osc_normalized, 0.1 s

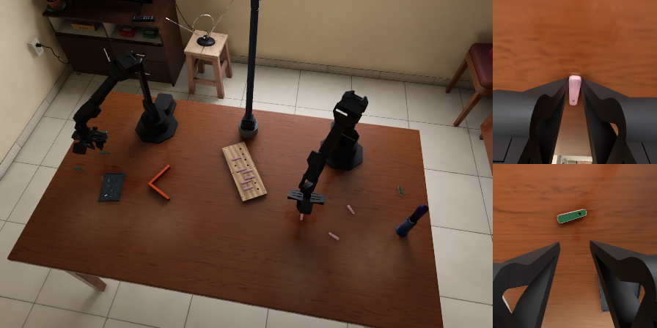R 289 -670 77, 0 0 -100, -5 100 0, 34. L 418 313 14, 28 -1 -96, 2 100 0, 13. Camera 1114 200 1395, -54 -10 -83, -18 98 -1

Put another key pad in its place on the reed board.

[0.000, 0.000, 0.000, 0.000, 0.000, 0.000, -0.02, 0.000, 0.000, 0.000, 0.000, 0.000, 0.000, 0.90]
